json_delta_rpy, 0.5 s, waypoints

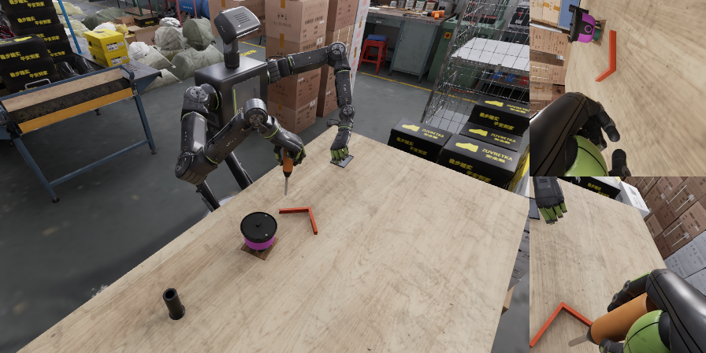R 486 -195 307, -1 2 -100, 64 77 1, 28, tips 15 24 124, 24 67 125, 6 67 125, -10 43 56, -21 41 51. L 501 195 91, 52 -7 -85, 9 100 -2, 2, tips 17 -35 106, 18 -60 108, 6 -44 74, -10 -40 66, -21 -39 59. Base. Camera 950 -818 884, -52 57 -64, 74 67 -1

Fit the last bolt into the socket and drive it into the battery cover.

{"right": {"position": {"x": -0.3, "y": 0.4, "z": 1.3}, "grip": 0.14, "thumb": {"thumb_x": 1.4, "thumb_y": 21.0, "thumb_z": -6.0}, "index": {"index_x": -1.5, "index_y": -11.3, "index_z": -3.4}, "middle": {"middle_x": -0.2, "middle_y": -9.1, "middle_z": -3.0}, "ring": {"ring_x": -0.1, "ring_y": 0.2, "ring_z": -0.2}, "little": {"little_x": 0.5, "little_y": -0.8, "little_z": 0.6}}, "left": {"position": {"x": -28.2, "y": 134.2, "z": -57.2}, "rotation": {"roll": 4.3, "pitch": 34.9, "yaw": 3.7}, "thumb": {"thumb_x": -0.1, "thumb_y": -0.1, "thumb_z": 0.0}, "index": {"index_x": -0.1, "index_y": 0.2, "index_z": 0.0}, "middle": {"middle_x": -0.1, "middle_y": 0.0, "middle_z": -0.5}, "ring": {"ring_x": 0.0, "ring_y": 0.0, "ring_z": -0.2}, "little": {"little_x": 0.2, "little_y": 0.0, "little_z": 0.1}}, "base": {"forward": 0.0, "left": -0.1, "turn_left": 0.0}}
